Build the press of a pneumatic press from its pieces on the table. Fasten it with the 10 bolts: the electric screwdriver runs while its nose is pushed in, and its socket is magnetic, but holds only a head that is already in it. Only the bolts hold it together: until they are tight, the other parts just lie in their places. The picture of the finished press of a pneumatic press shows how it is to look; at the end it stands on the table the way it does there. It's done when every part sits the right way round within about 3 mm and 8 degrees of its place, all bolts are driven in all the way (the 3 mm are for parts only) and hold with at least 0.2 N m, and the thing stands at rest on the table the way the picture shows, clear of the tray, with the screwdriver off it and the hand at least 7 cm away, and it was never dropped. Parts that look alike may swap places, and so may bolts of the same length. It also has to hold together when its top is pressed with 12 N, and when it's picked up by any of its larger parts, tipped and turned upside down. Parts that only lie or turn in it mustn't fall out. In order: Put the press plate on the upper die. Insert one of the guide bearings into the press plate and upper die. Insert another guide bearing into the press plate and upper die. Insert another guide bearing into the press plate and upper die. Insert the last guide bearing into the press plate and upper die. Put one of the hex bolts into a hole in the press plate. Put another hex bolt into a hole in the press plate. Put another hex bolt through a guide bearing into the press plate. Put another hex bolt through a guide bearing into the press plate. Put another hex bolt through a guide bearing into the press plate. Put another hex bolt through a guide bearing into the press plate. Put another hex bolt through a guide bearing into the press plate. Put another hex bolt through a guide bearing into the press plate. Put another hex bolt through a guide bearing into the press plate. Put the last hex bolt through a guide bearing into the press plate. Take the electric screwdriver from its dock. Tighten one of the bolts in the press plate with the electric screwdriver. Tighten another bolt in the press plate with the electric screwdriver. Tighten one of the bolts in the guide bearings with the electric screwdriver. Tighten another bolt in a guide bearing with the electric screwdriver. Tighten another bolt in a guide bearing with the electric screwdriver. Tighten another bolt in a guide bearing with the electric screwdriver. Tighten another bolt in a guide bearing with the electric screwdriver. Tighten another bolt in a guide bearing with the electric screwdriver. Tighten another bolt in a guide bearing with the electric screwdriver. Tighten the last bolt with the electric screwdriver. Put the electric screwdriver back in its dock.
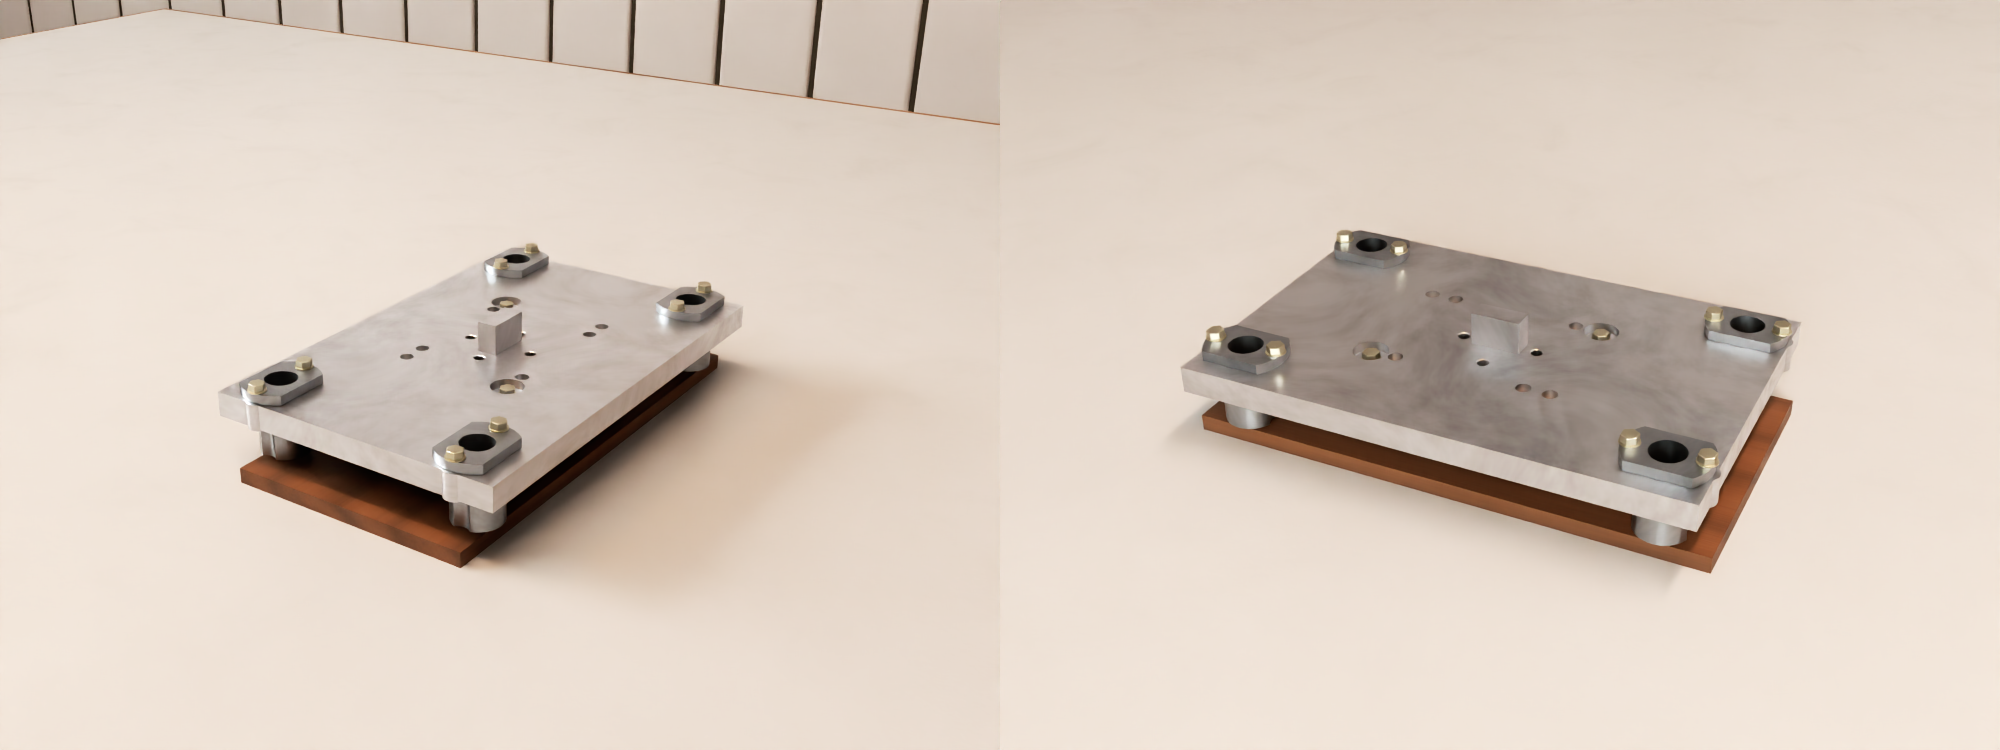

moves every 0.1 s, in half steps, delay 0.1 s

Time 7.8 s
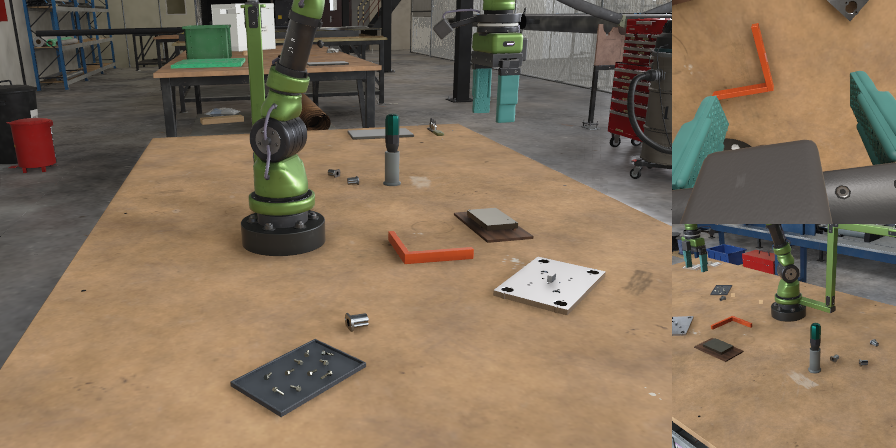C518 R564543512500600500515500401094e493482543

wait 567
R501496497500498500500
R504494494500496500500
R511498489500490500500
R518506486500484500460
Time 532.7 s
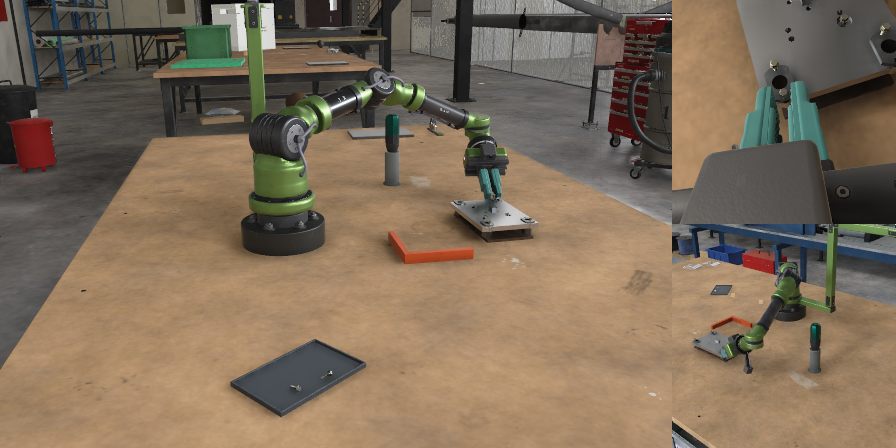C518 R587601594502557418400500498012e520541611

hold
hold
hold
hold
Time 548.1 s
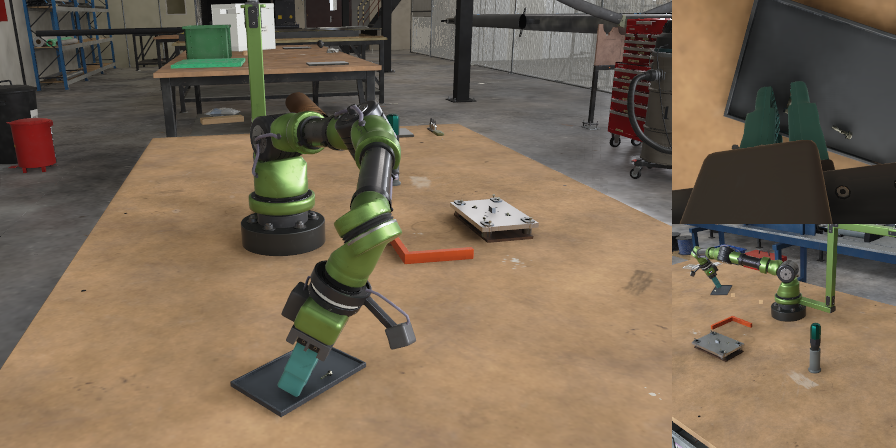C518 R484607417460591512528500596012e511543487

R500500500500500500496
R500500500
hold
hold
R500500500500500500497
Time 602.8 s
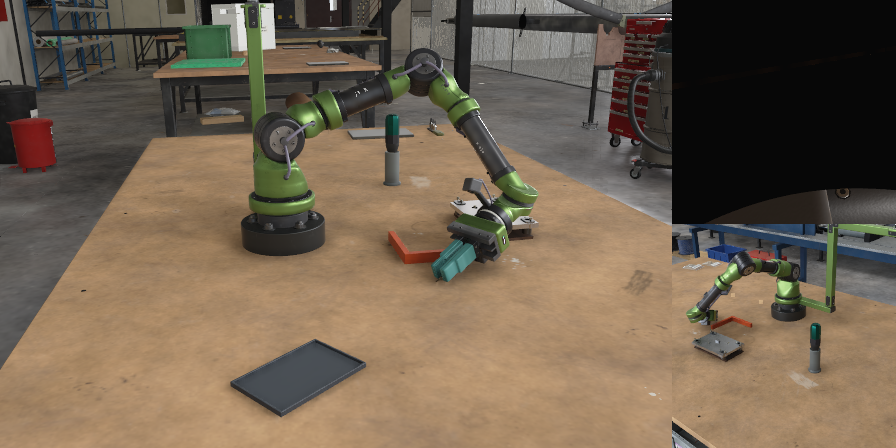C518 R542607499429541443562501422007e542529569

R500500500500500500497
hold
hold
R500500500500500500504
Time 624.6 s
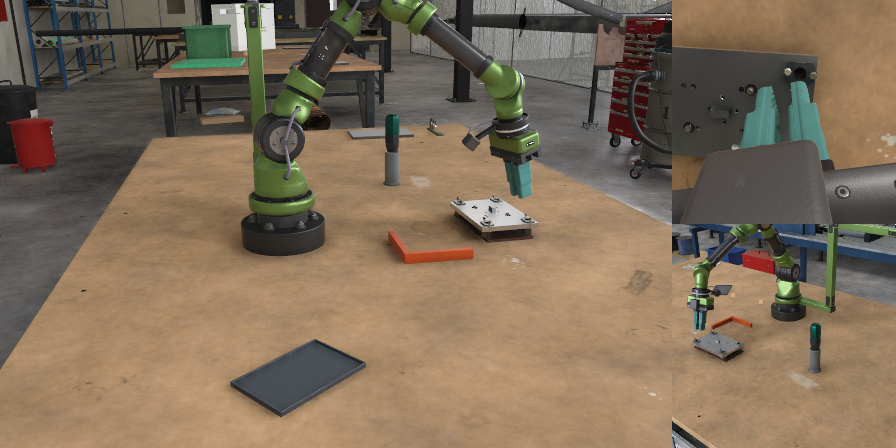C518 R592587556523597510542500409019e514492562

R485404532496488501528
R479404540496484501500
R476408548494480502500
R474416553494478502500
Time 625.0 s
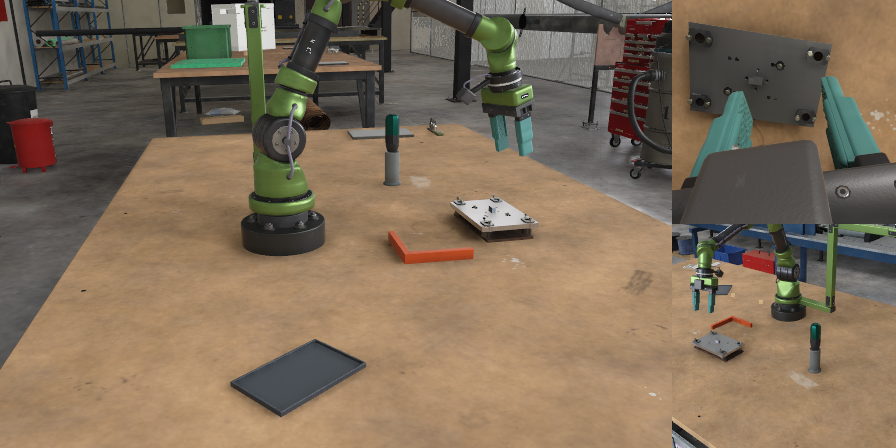C518 R588565563521597509551497414054e503486562

R470424559494474502500
R467432564492472501500
R466440571492470501500
R462448577493468503500
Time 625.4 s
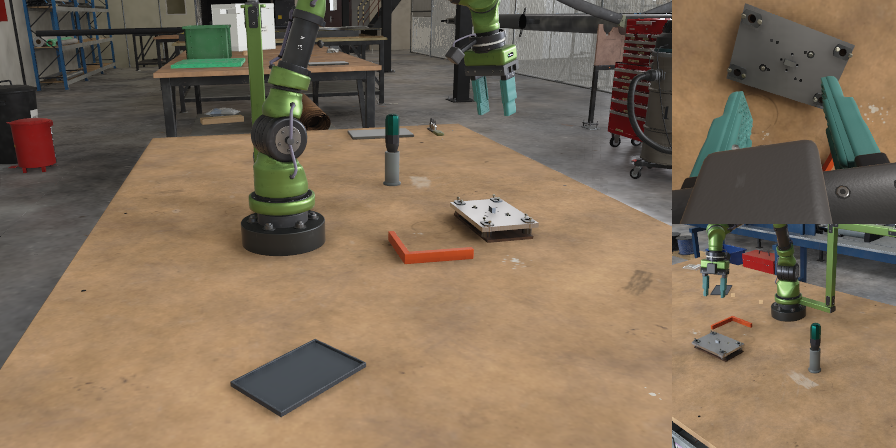C518 R581549577519598508567493426054e494482562

R459456583493466505500
R459460587493466505500
R457468588493466503500
R456476586493464503500
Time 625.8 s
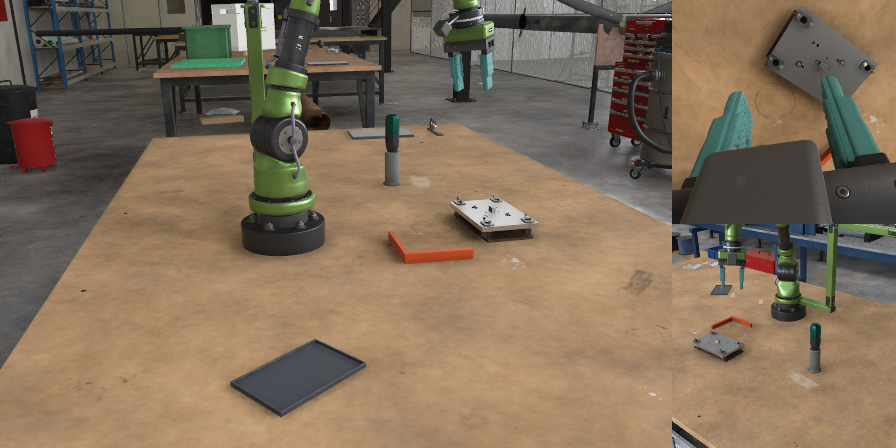C518 R572539595515599507584491446054e490481564

R455482587493462505500
R453488587493462505500
R452492590493464503500
R452498592495464504500
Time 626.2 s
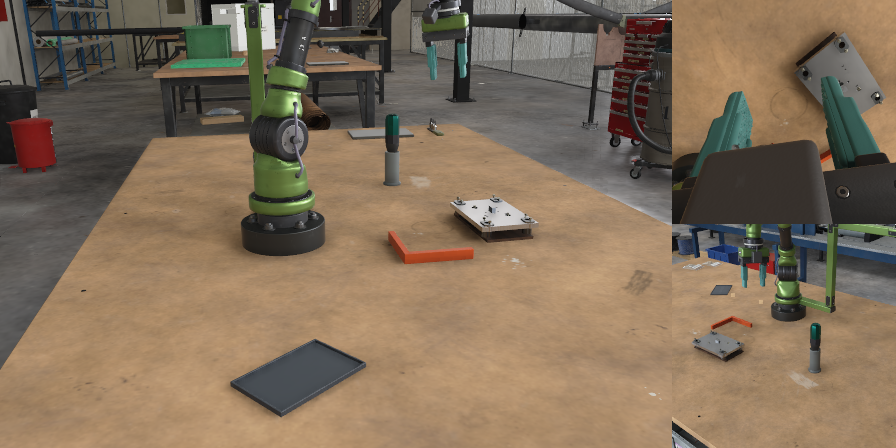C518 R561536614510599504596491472054e490482568

R452506592495462504500e505512541
R453512589495462504500
R453520587496464506500
R456528586496466506500
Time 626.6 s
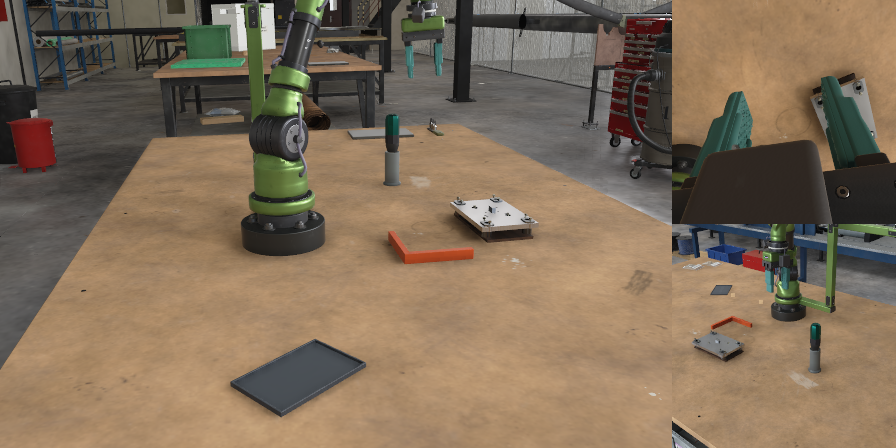C518 R551537634506600502600494500054e492485576

R459538583497466503500
R461546580497466503500
R467560573498468505500
R471574563500472504500
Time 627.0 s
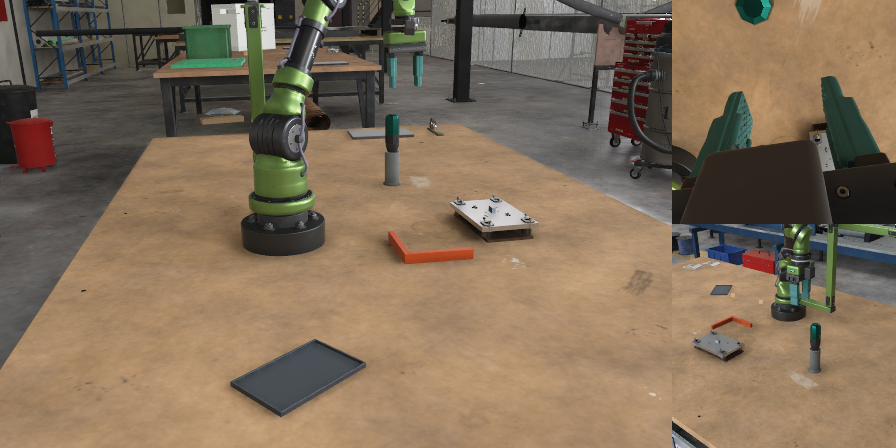C518 R542545650503600500597497523054e494490587

R474580549501480502500
R480582536501486502500
R487576522501492502500
R493566509
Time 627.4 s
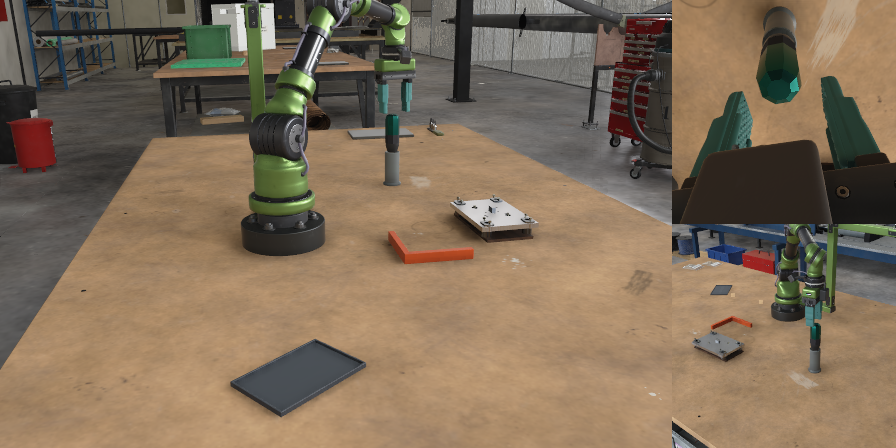C518 R536564662500600500592500540054e497496594

R497552503
R500542500500500500500
R500532500
R500524500
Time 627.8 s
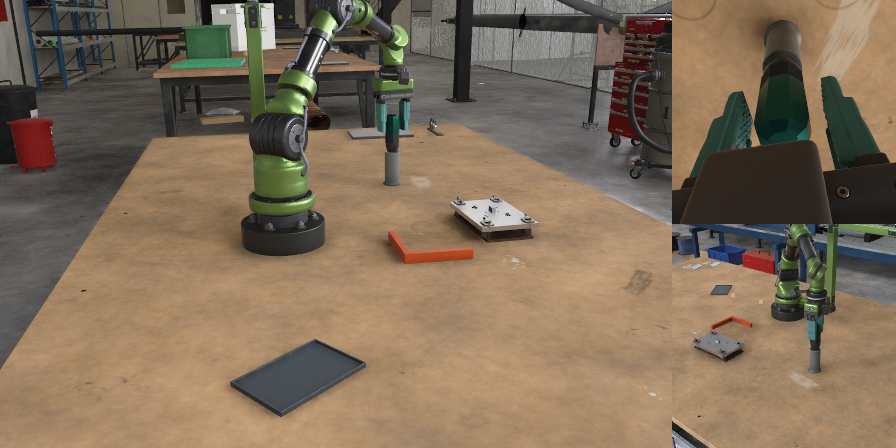C518 R536574662500600500591500540054e498498597

R500516500
R501510497
R501506497
R500502500
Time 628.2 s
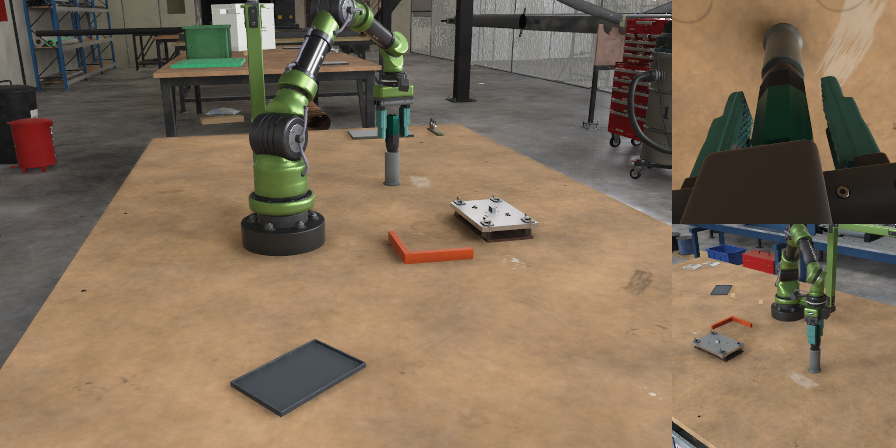C518 R536578662500600500592500540054e499499597

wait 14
R500502500
R499504498
R499506498
R500508500
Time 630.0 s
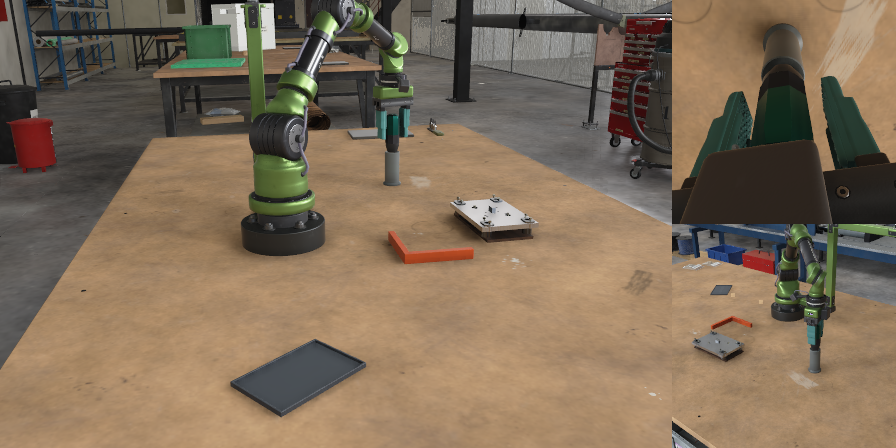C518 R536579662500600500592500540054e499499597

R500510500
R500508500
R500506500
R500506500
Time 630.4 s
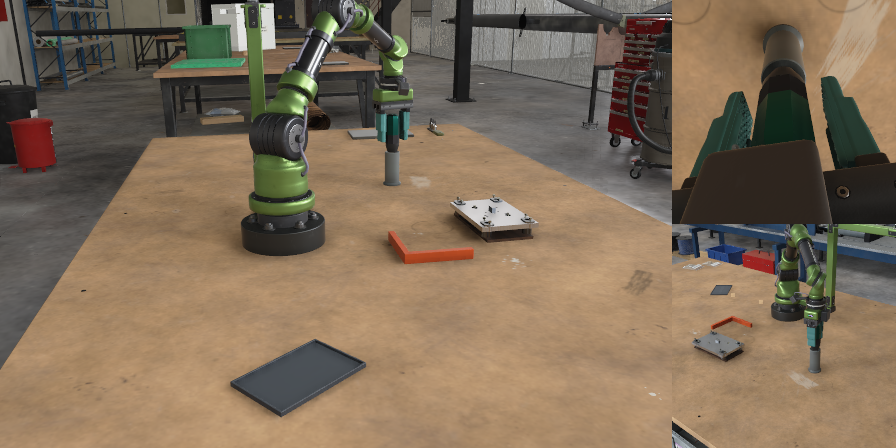C518 R536580662500600500592500540054e499499598

hold
hold
R500500500500500500460
R500500500500500500460
R500500500500500500460
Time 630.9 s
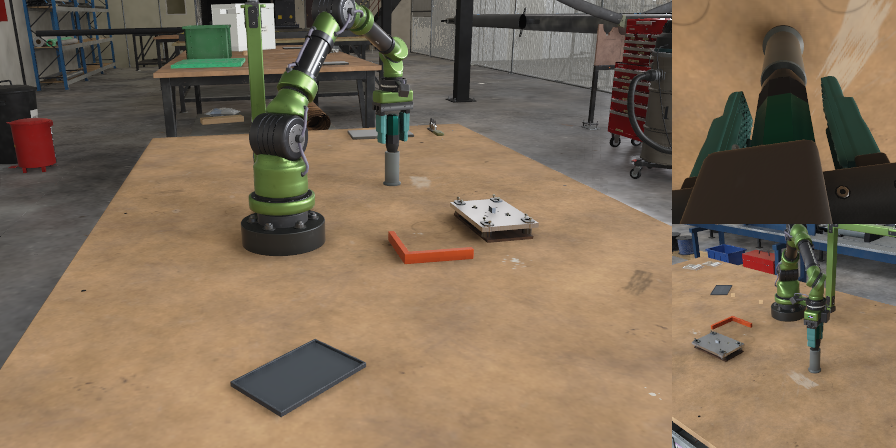C518 R536581662500600500592500540054e499499598

R500500500500500500460
R500500500500500500465
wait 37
R498494501
R498486501
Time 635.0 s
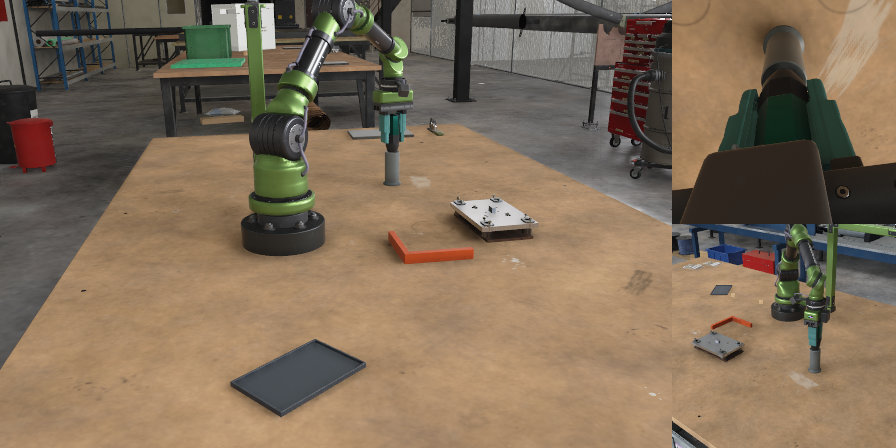C518 R536581662500600500592500540034e499499598

R498472501
R501458502
R503442503
R501428502
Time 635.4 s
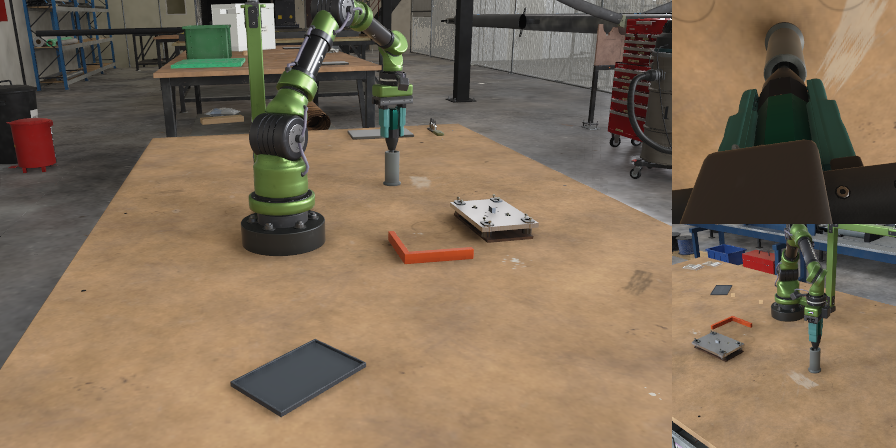C518 R535578662500600500592500540034e498498597

R501412497
R507406491500502500500
R521426461500516500500
R532452427500530500500e488468458
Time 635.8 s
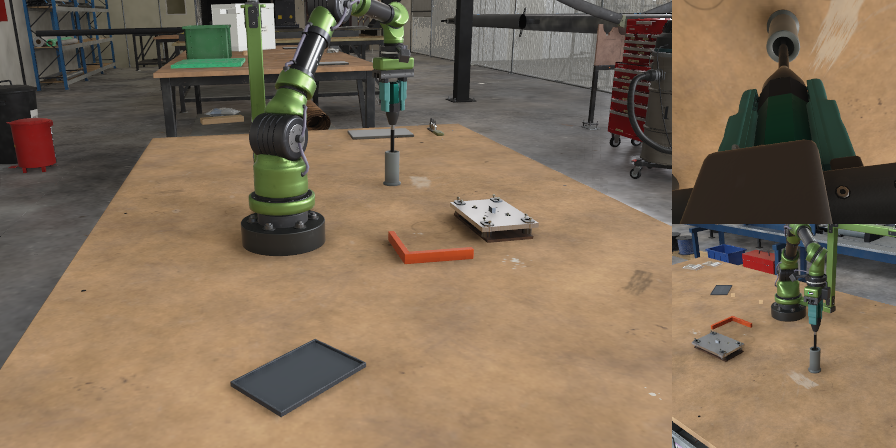C518 R536558661500600500592500540034e497496594

R538474410501538502500
R541486408500540500500
R544496410498542501500
R542500410498542501500
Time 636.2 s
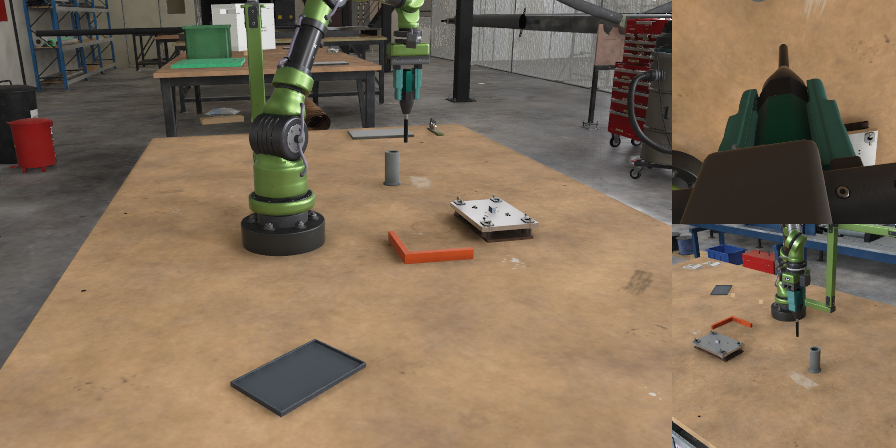C518 R544552644500600500599500515034e495489584

R540502409500540500500
R539504407500540500500
R539506407500540500500
R538506410500540500500
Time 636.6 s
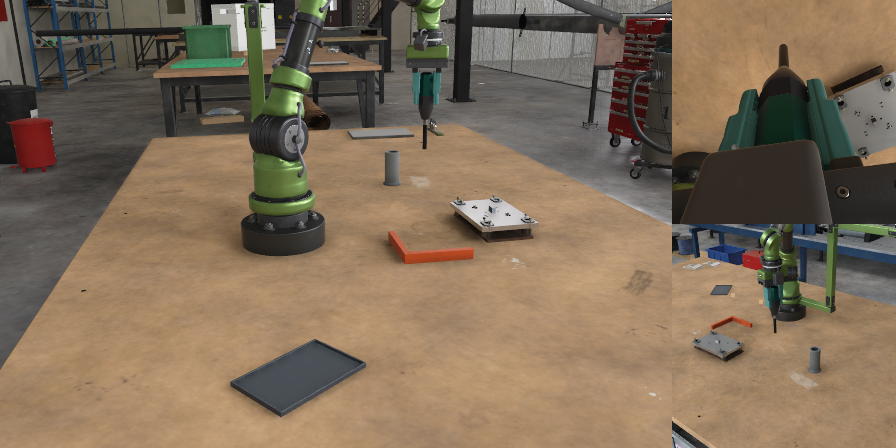C518 R553552624499600501599501483034e493485575

R537506413500540500500
R537508414497540499500
R538514412497540499500
R542518410500540500500
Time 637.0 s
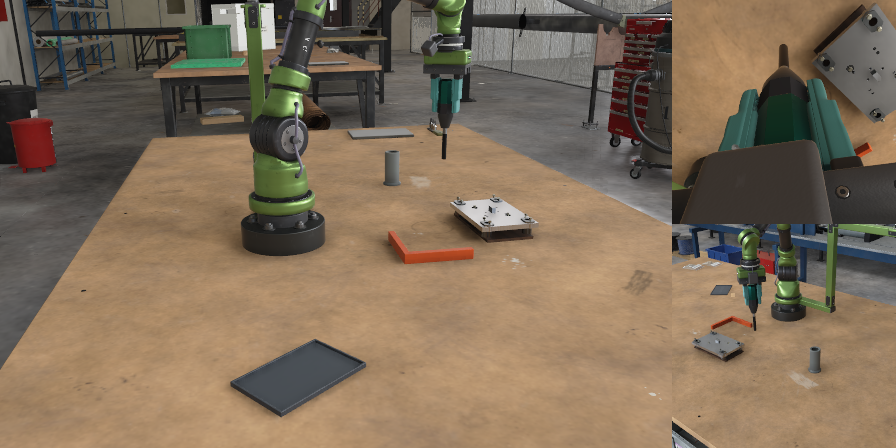C518 R562554604500600500589500454034e493483569

R537522414500536500500
R532524423499532498500
R525528438500528500500
R520532453500522500500e517508506
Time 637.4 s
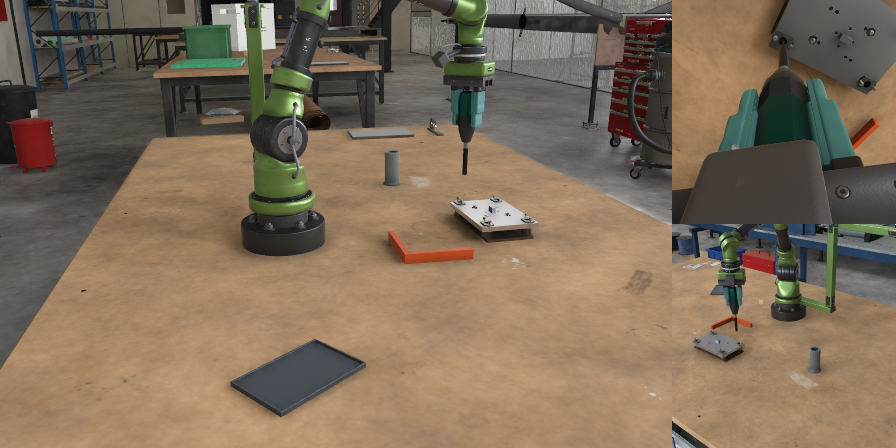C518 R569559588500600500575500433034e496484567

R512532470500514500500
R505530481500508500500
R502526488
R500522496499502498500
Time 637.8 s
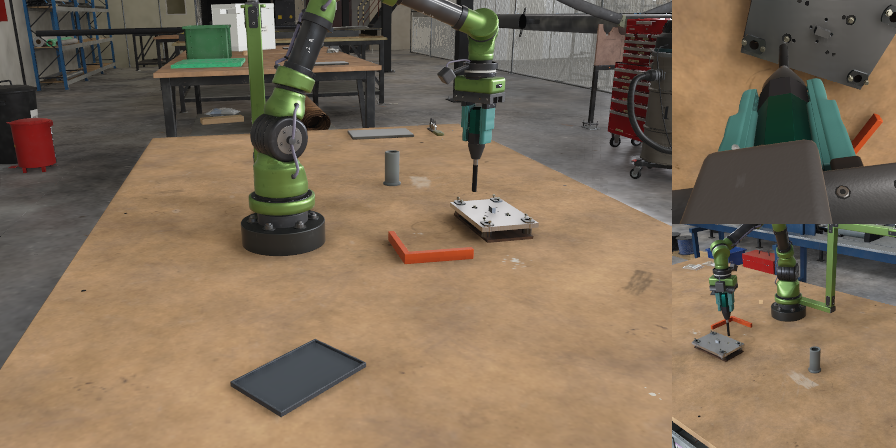C518 R573566579500600501564501423034e500485568

R500514500
R501508502500500500500
hold
hold
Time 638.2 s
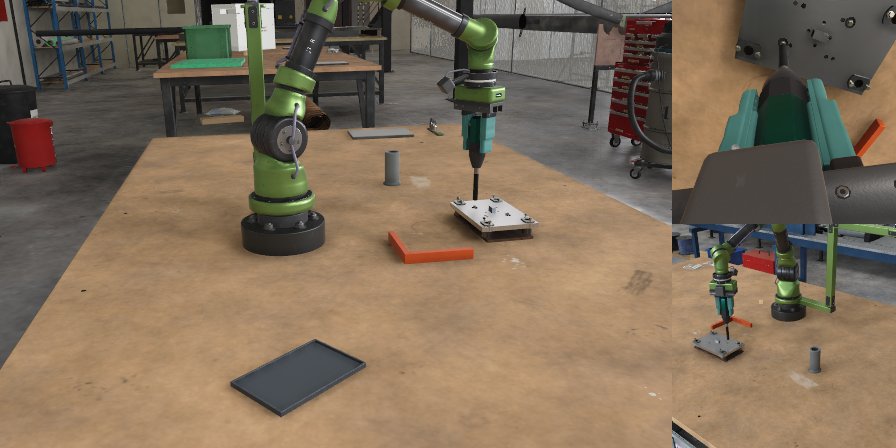C518 R573571578501600500563500422034e501486568

R500498500
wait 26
R500504500
R503512501
R503512501
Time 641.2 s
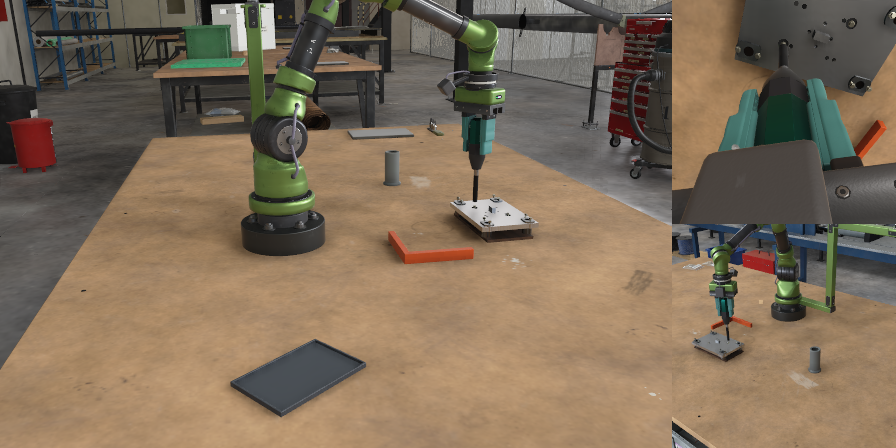C518 R573571578500600500563500422034e501486568

R500508500
R500504500
R500504500
R500504500
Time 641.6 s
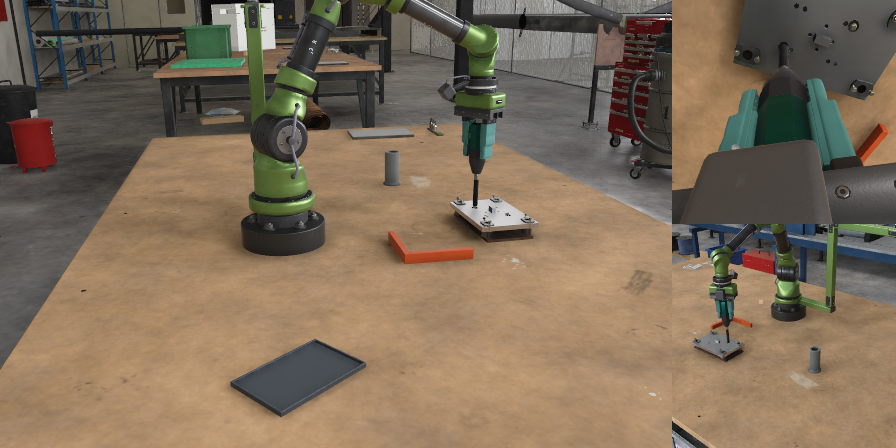C518 R574574578500600500563500422034e502486569

R498508501
R498510501
R498512501
R498514501
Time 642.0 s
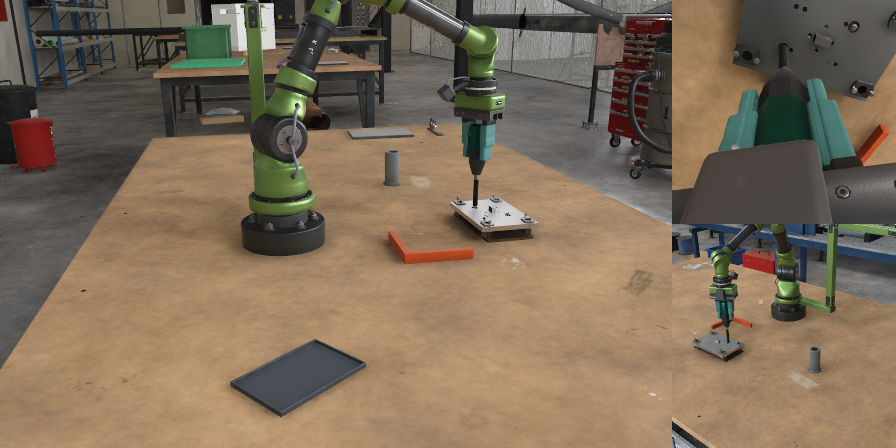C518 R574574578501600500563500422034e502486569

R498516501
R499516503
R497514499
hold
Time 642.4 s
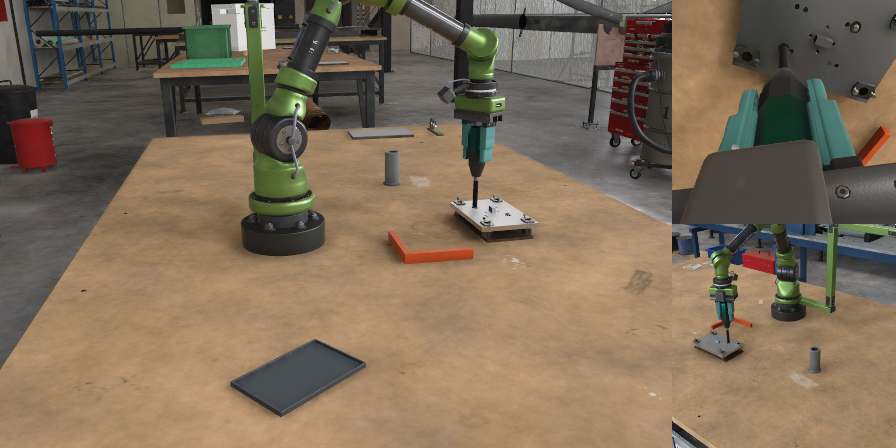C518 R573575578500600501563500422034e502487569

hold
R498512501
hold
hold
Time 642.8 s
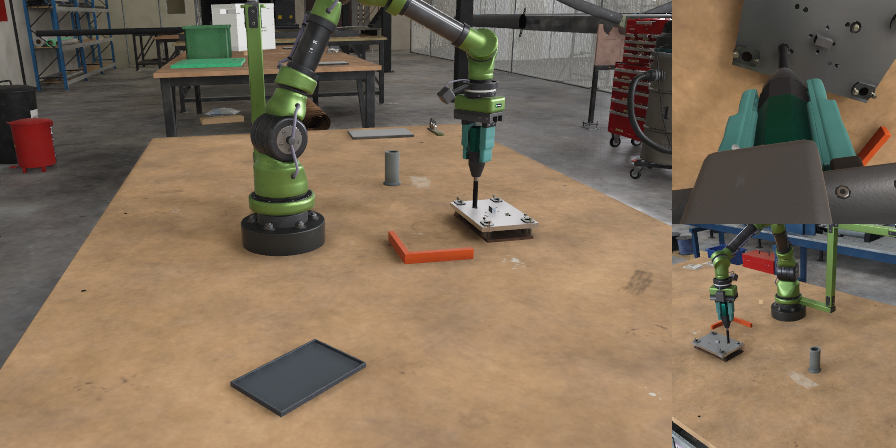C518 R573575578500600501563500422034e502487569

hold
hold
hold
hold
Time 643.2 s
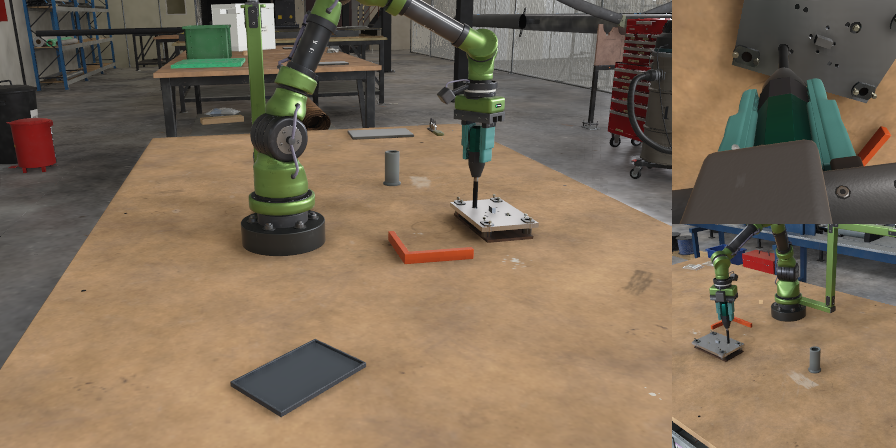C518 R573576578500600500563500422034e502487569

hold
hold
hold
hold
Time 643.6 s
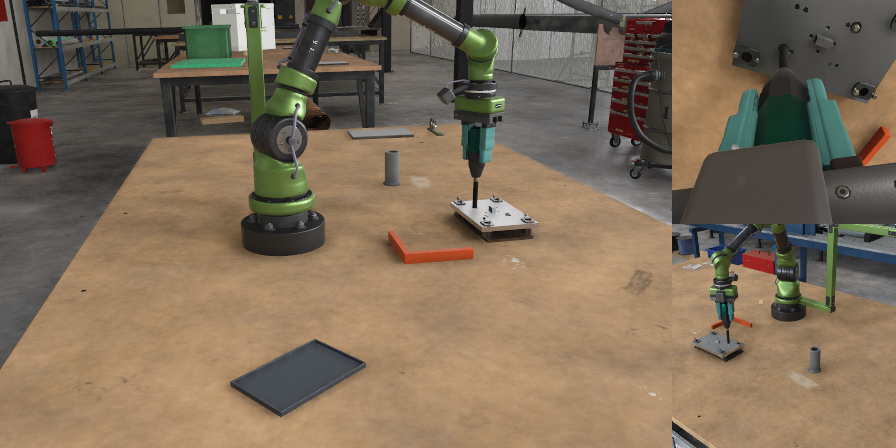C518 R573576578500600500563500422034e502487569

R497510499
hold
hold
R500510500
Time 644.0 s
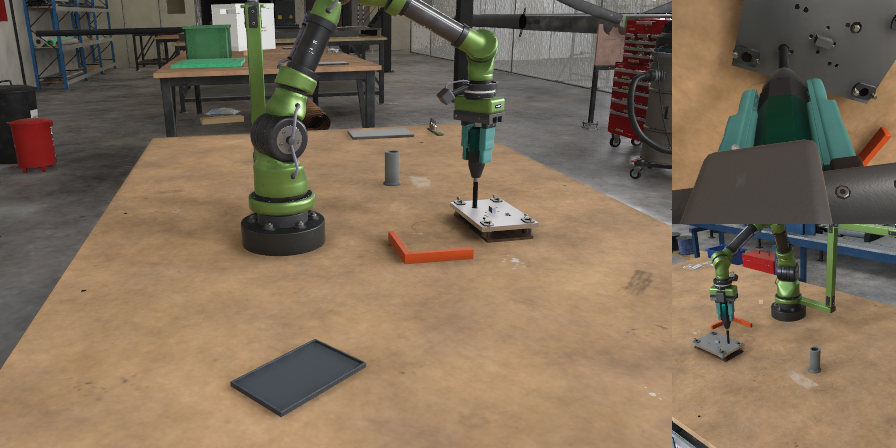C518 R573576578501600501563500422034e502487569

hold
hold
R497510499
hold
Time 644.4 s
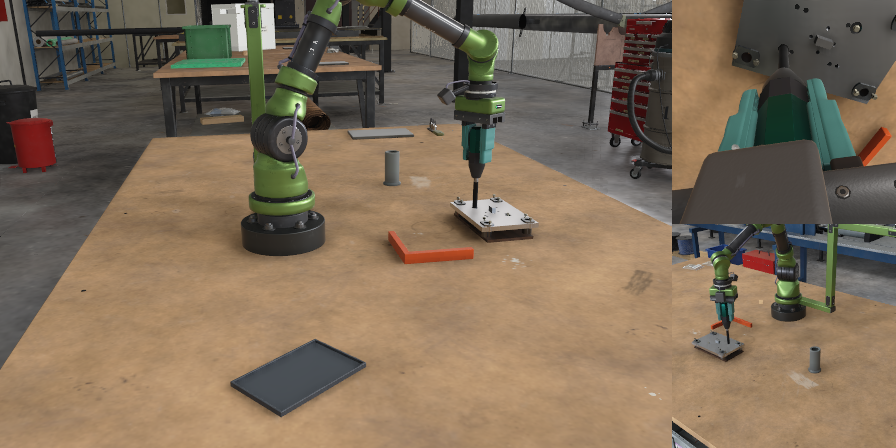C518 R573576578500600501563500422034e503487569

hold
R498510501
hold
hold
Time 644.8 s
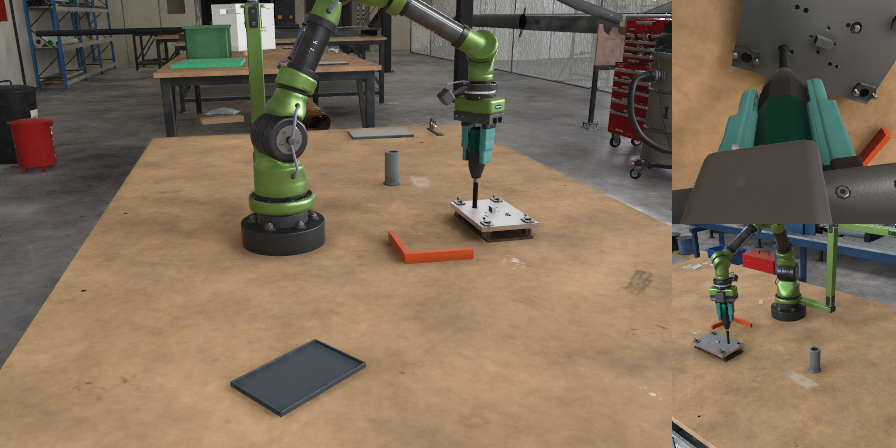C518 R573576578501600501563500422034e502487569

hold
hold
R497510499
hold
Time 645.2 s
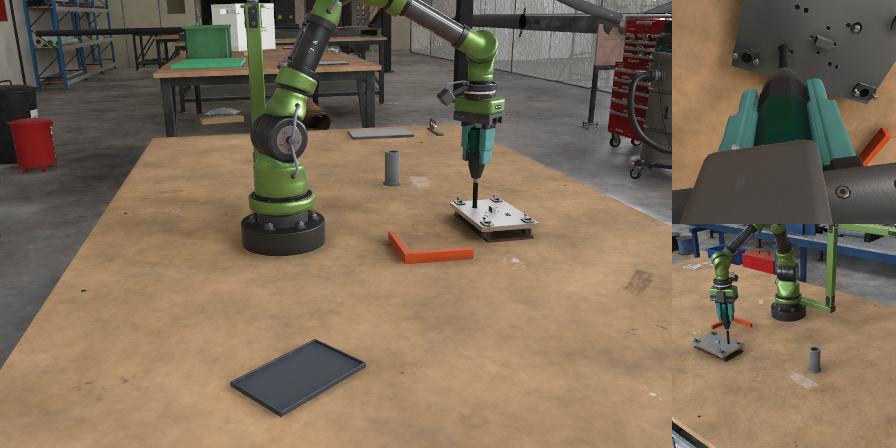C518 R573576578501600501563500422034e502487569

R497510499
hold
R496510501
hold
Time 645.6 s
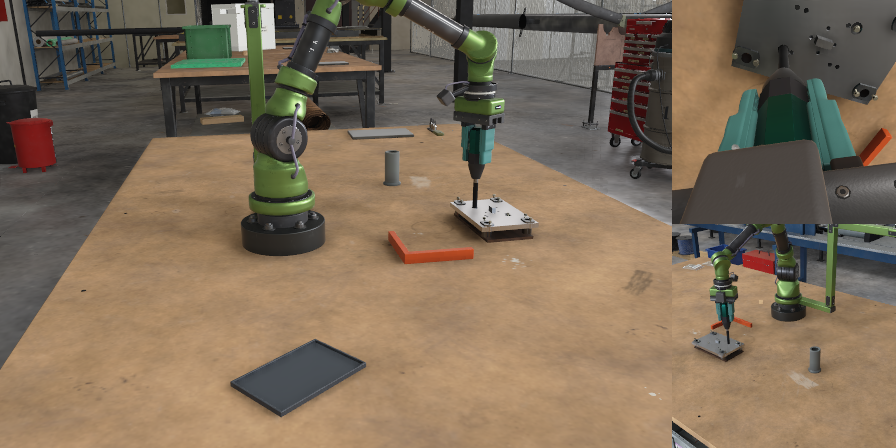C518 R573576578501600501563500422034e502487569

R498512501
hold
hold
hold
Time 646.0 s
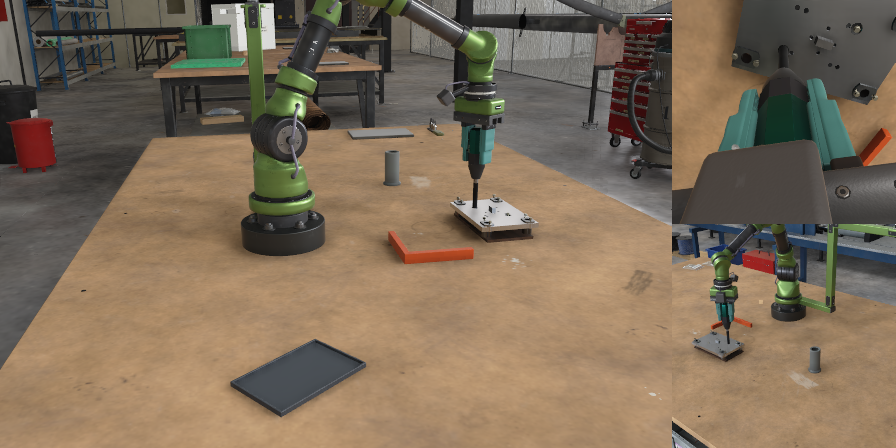C518 R573577578501600500563500423034e502487569

hold
hold
hold
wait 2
R497504499
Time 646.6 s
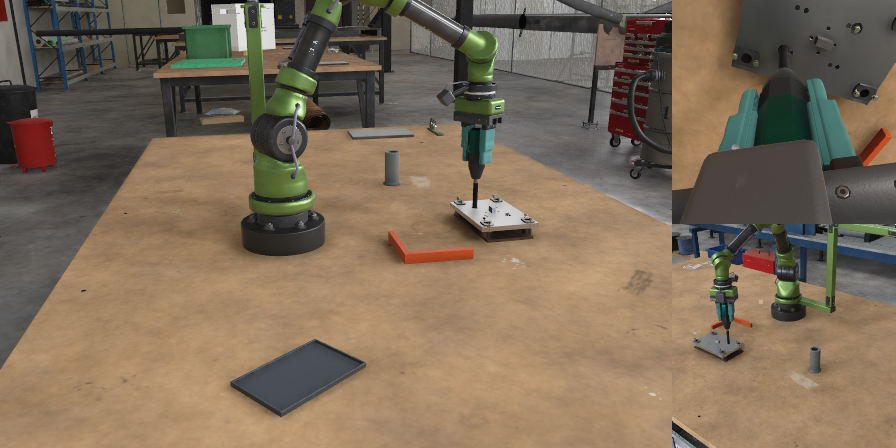C518 R573577578501600500563500422034e502487569

R499488498
R502476499
R502480499
hold
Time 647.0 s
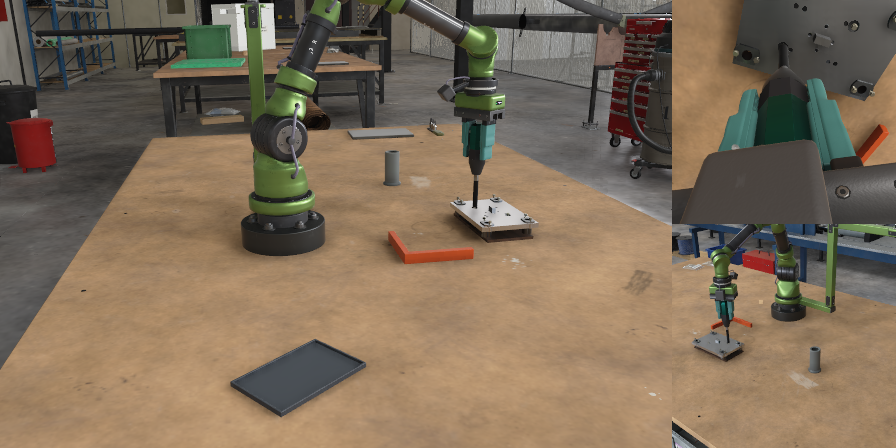C518 R574574578500600500563500422034e502486568

hold
hold
hold
hold
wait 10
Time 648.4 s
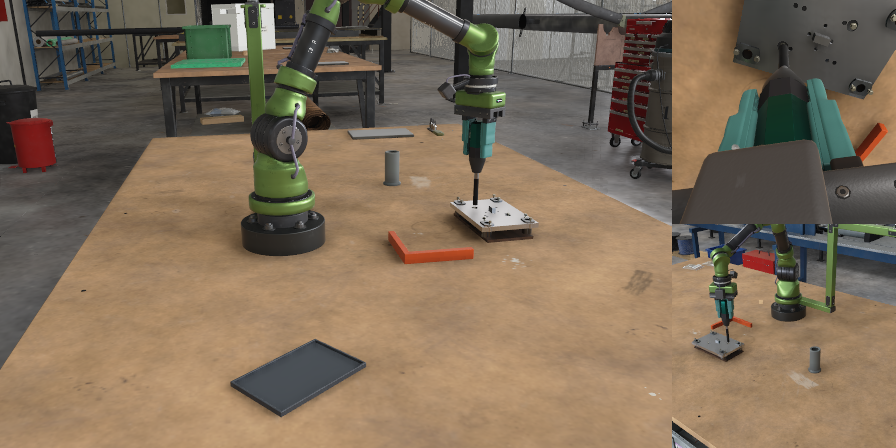C518 R574573578500600500563500422034e502486568

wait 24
R500496500
R500492500
R502488499
R505484496
R511484489
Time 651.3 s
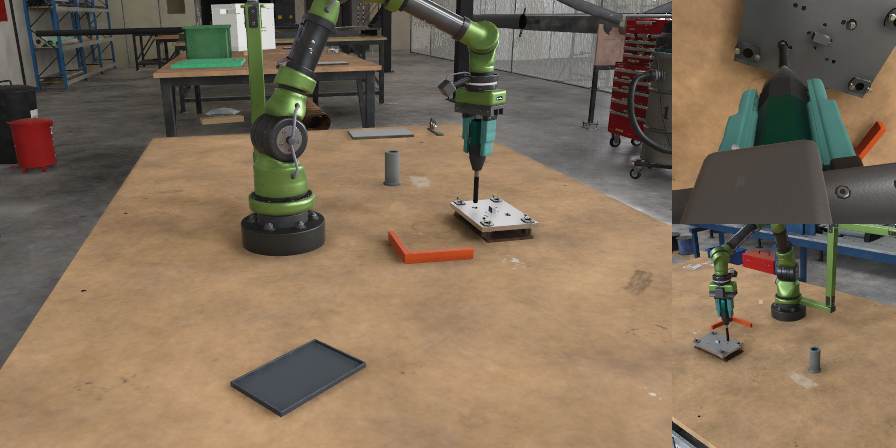C518 R574572578500600501563500422034e501486568

R522488479
R531494469
R537498462
R537500462
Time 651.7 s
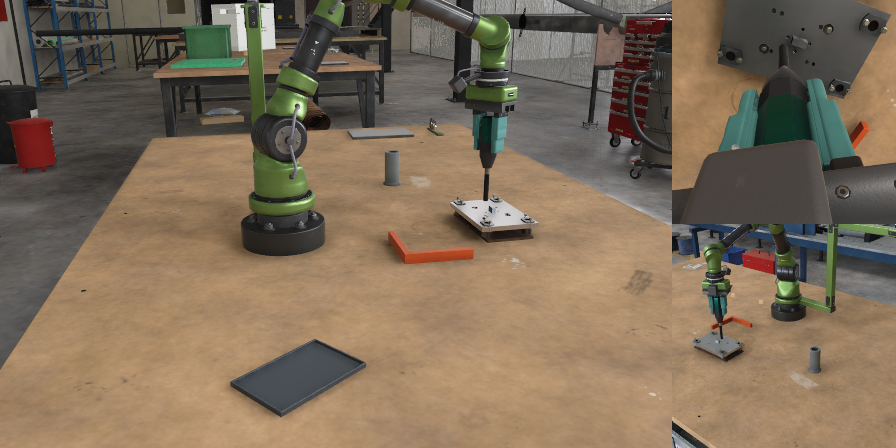C518 R579570572500600501563500422034e504487568

R534500465
R528500472
R524502478
R517502483
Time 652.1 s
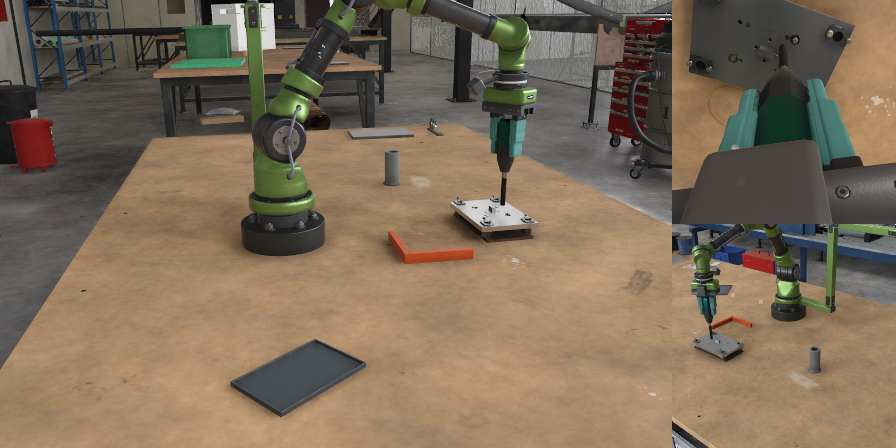C518 R585570566500600501563500422034e510490566

R510506492
R504508499
R500510500
R499508498
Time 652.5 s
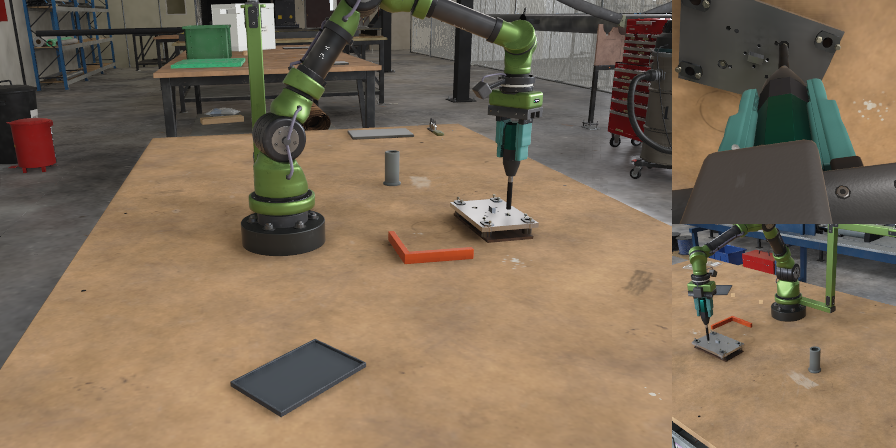C518 R588572564500600500563500422034e513492566

R500506500
R500504500
R500504500
R500502500
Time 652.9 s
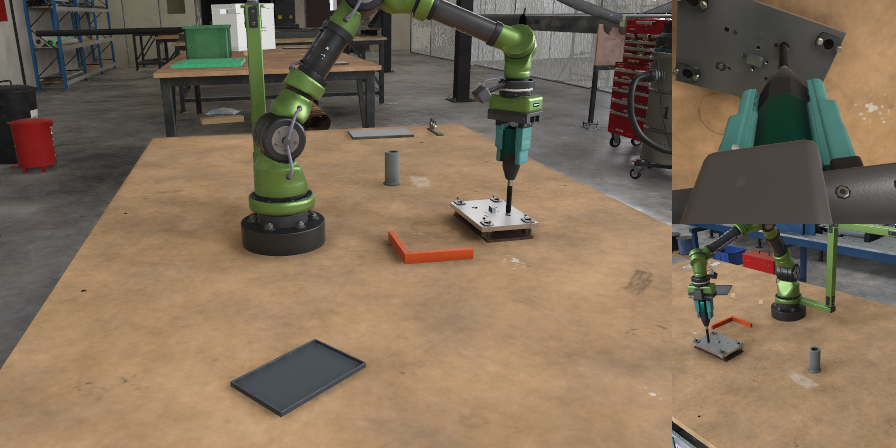C518 R588574564500600500563500422034e513492566

R500506500
R498508501
R498510501
R498512501
